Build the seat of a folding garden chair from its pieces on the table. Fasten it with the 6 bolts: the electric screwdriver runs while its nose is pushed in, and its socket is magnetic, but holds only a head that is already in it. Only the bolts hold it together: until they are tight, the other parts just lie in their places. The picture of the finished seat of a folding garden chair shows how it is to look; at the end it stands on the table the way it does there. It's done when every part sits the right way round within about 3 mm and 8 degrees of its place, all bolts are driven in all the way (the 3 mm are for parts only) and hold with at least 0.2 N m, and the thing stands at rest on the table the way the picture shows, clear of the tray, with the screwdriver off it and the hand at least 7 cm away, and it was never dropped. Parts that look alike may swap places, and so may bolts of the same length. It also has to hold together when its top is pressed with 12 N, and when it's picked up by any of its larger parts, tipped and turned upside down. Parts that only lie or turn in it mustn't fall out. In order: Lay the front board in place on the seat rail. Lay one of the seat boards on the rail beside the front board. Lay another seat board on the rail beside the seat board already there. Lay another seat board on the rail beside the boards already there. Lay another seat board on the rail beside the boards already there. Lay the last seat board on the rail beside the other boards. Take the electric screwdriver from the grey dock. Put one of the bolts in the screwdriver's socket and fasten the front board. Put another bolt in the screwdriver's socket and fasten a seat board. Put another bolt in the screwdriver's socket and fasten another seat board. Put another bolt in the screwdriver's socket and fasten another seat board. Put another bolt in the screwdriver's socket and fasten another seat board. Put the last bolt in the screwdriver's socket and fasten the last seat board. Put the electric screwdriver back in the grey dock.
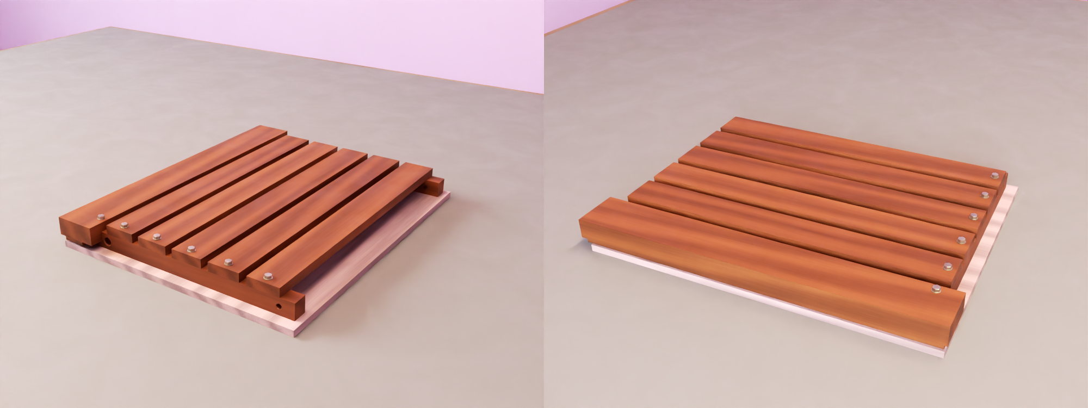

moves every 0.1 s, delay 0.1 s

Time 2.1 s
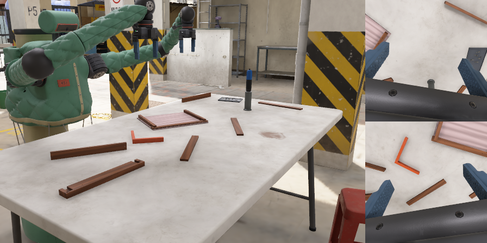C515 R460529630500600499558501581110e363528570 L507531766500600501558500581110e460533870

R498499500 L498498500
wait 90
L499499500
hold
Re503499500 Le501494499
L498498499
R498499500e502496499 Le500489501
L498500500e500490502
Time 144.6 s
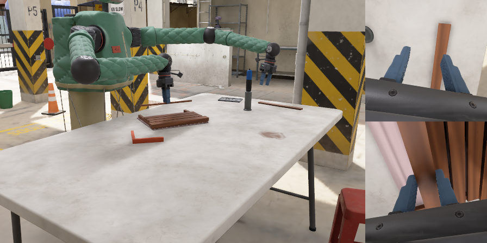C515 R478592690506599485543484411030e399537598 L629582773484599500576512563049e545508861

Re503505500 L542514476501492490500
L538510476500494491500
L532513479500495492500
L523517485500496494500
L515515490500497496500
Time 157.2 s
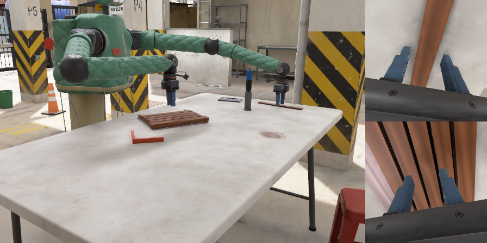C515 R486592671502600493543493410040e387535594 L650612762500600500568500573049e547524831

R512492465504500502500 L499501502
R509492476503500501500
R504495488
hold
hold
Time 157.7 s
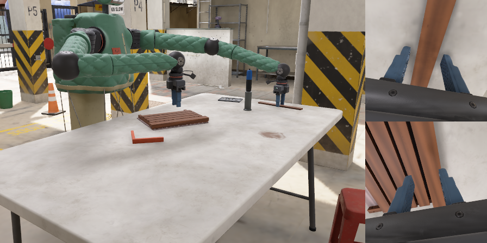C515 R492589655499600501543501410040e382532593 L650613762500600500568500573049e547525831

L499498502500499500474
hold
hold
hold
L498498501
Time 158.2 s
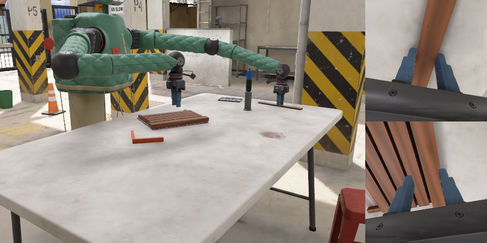C515 R492589655499600500543501410040e382532593 L650613762500600501567500574030e547525830

L498498501500500500492
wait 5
L499494502
L499488502
L496480502
L491475503
L484473507500498500500
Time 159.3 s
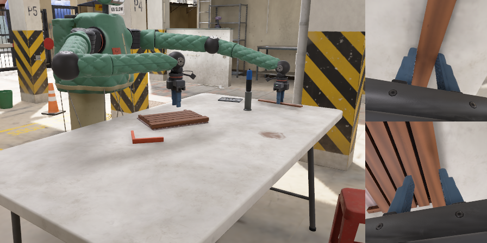C515 R492589655499600500543501410040e382532593 L649608762500600501567499574030e547523833

L476474512499496500500
L466479517499495500500
R500498501 L458485520499494500500e496487544
L453489520499493500500
L453489518499493501500
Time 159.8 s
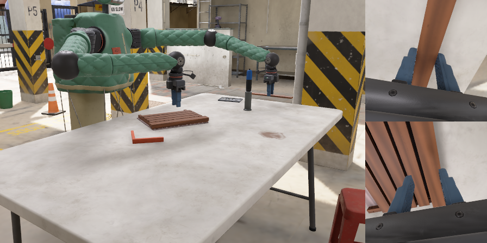C515 R492588655499600500543501410040e382531593 L633597769502600500561499579030e546512856

L453491517499493501500e492494535
L453491516498493501500
L455491514498493500500e491494529
L454492514499493500500
L455491510499493501500
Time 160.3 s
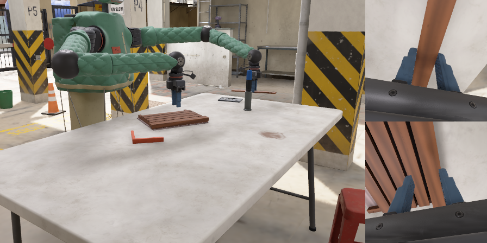C515 R492589656499600500543501410040e382531593 L609593777503600497550501586030e539506880

L456492508499493501500e492497520
L457493507499493501500
L458492506499493500500
L458492504499492500500e493499513
L460492501499493501500
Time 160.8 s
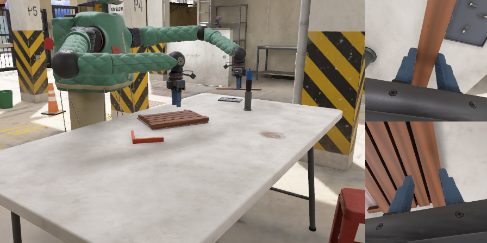C515 R492589656499600500543501410040e382531593 L587589781503600496539503592030e533503895

L460494499499493501500
L460495497499493500500e498498505
L460497497499493500500
L462497496498493501500
L462497495498493501500
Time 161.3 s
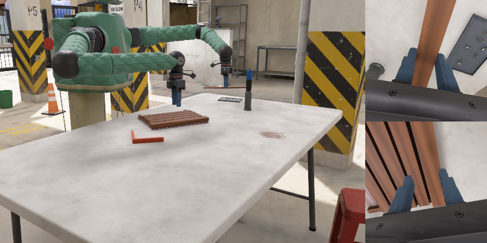C515 R492588656499600500543501410040e382531593 L566587780504600494526504596030e529502901

L465495494499493500500e501499497
L464494492499493500500
L464495489499493501500
L463496487499493501500
L463499485499493500500e508499485
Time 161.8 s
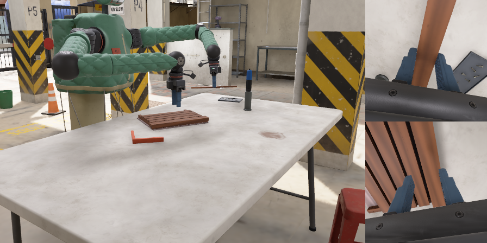C515 R492588655499600500543501410040e382532593 L548586775504600492513507599030e529502903

Re505500501 L464499484498493500500
L465498482498493500500
R499498500500500500500 L467497481499493501500
L467500480499493501500
L468499478499493500500
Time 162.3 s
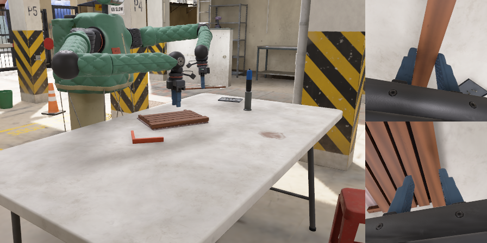C515 R492589655499600500543501410040e382531593 L530586766505599491500509600030e533500895

L468499476498493500500
L469499474498493500500e514501466
L469499474498493501500
L470499472499494501500
L472500470499494501500e513502457
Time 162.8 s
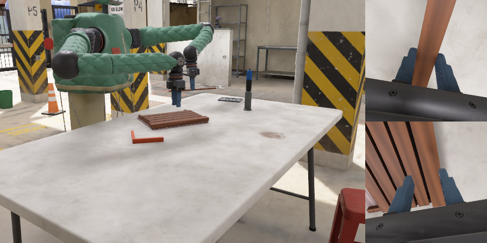C515 R492589655499600500543501410040e382531593 L514586752505599489487512598030e539501879

L472501468498493500500
L472501468498493500500
L473501467498493501500e509505452
L474501464498493501500
L475502462498493500500
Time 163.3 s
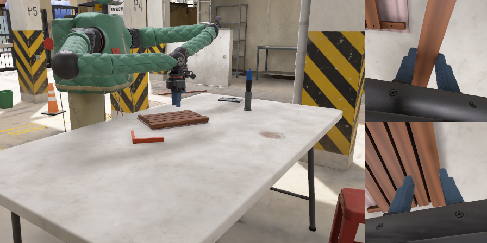C515 R492589655499600501543501410040e382531593 L499587734506599487474514596030e545502855

L475503461498493500500e503509447
Re505503501 L475502460498493501500
L475504458498493501500
L478504460498494500500
L481509465498495500500
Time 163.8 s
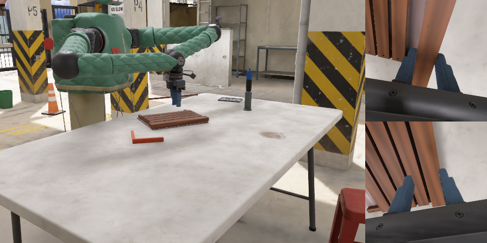C515 R492589655499600501543501410040e382531593 L487589712507599486462516591030e547504827

L486509472498496500500
L491510482499497500500
L495509491e498509486
L498507498
hold
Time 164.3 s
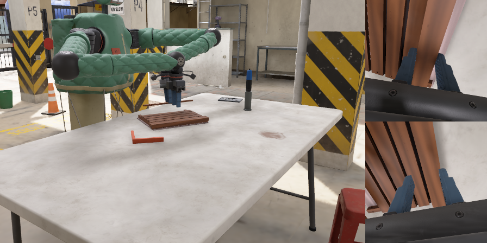C515 R492589655499600501543501410040e383531593 L482595701508599485457517589030e545510811

L500500501
L500499501
hold
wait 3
L499499501
L495503500
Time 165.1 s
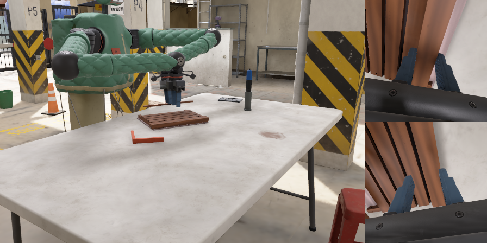C515 R492589655499600501543501410040e382531593 L482596701508599485457517589030e545511810

L491509498
L488516496499500501500
L486522496e497518486
Re504502501 L490519498
L495512500e498511493
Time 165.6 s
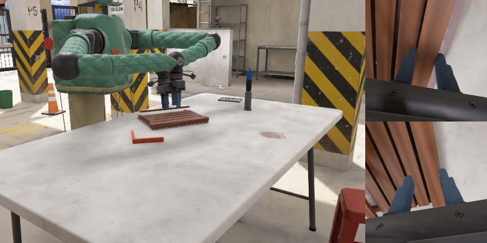C515 R491589655499600501543501410040e382532593 L476604699507598484457517589030e544516806

Re504497501 L499504501
L498505503
hold
hold
R500498501
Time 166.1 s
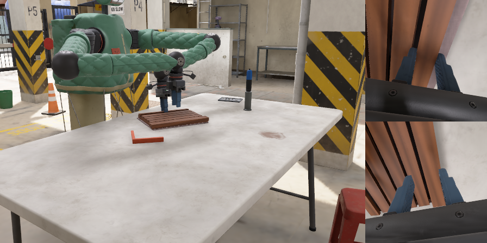C515 R492589655499600501543501410040e383531593 L476607699507598484457517589030e544518804

L500499501
hold
L500499501500500500515
L500499501500500500510
hold
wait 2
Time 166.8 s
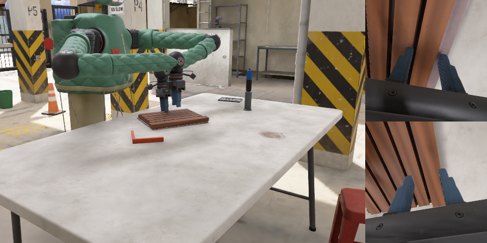C515 R492589655499600501543501410040e383531593 L476607699507599484457517589040e544518804

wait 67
R499498501500500500516
R502497504 L499495501
R506494508 L499490501
R513489514 L502483504
R521484521 L505477507500500500540
R529480528 L512474513501500500540
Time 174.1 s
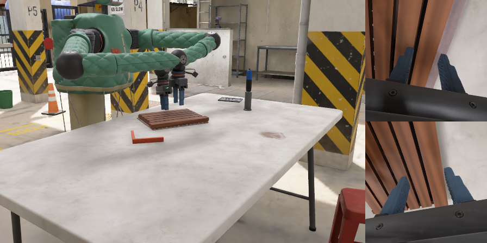C515 R496586659499600501543501410056e387531593 L477602700507598484457517589040e544516806

R535477533500499500500 L519474520501501500540
R536476534 L527479529501501501540
R536475533 L534483537502501501521e506488551
R538475533 L538486541502501500500
R539475535500499500500 L539489541502501500500e502490555
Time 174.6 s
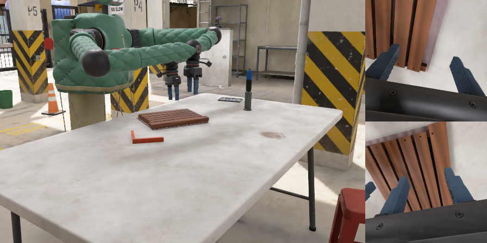C515 R514574675499600501544501410056e410530600 L490591713506599486458515590092e547508824

R539478535 L538491539502501501500
R538480534 L537491537503501501500
R539482533 L538492539503501501500e495496550
R539481532499499499500 L537491538502501501500
R539481533 L539491539502501500500
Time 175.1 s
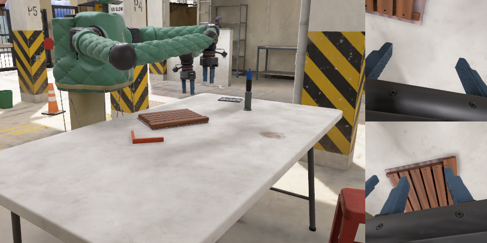C515 R535564693498600501544501410056e435525613 L511587734504599490460511591100e546503852

R537482534 L539493539502501500500e490499544
R538483534500499500500 L540494539502501500500
R540484533 L540495538503501501500
R540484531 L539497537503501501500e488502534
R539486528e536492539 L536498536502502501500
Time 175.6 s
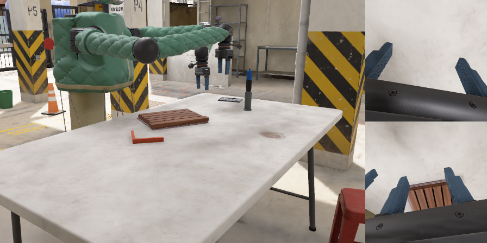C515 R557556711498600500546501411056e457519631 L532585755502600494462506592100e540502879

R538487528500499499500 L536498536502501500500e488504530
R540484531e535490546 L538498537502501500500
R541485533 L539500537503501500500
R541493531 L538507538503501501500e491507520
R540490527500499499500 L537504535502501501500
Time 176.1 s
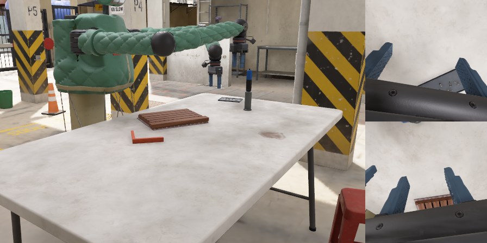C515 R578550727498600500547501412056e475513653 L552586774500600497464503593100e532503897

R537490525 L535503535502501500500
R528492520 L527503529502501500500
R521493514 L521501522e497502506
R512496507 L512500513
R504498502 L505499506
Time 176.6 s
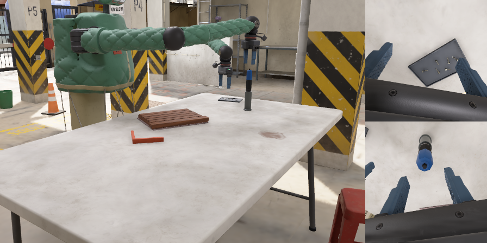C515 R595546739498600500547501412056e486508674 L568588790499600500465500594100e527504906

hold
hold
hold
hold
hold
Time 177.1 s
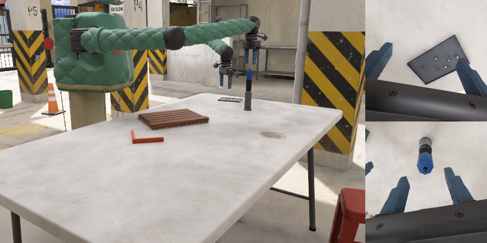C515 R596546739499600500547501412056e486507676 L569588791499600500465500594100e526504907

hold
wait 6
R498499500
R498504500501497500500
R498511500501495500500
R498520500500493500500
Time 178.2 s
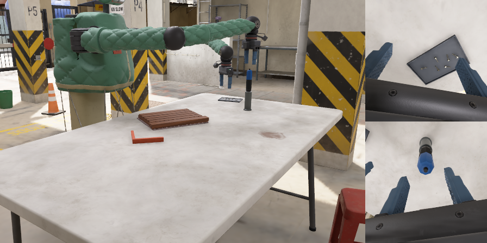C515 R596547739499600500549501413056e486508676 L569588791499600500465500594100e526504907

R498527501500493499500e503522508
R498532501501495499500 Le504502494
R498535500500498500488e503526508
R498530500500499500500 L499496499e504497493
R496532500
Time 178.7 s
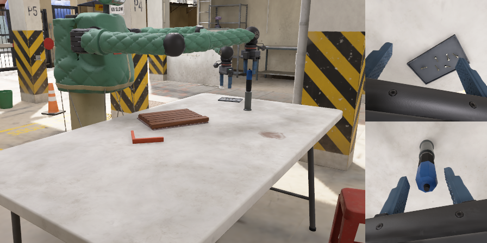C515 R596561740499600501557501418056e486516675 L569588791499600500465500594100e526504907

R498518499
R498514499
R499506499
hold
hold
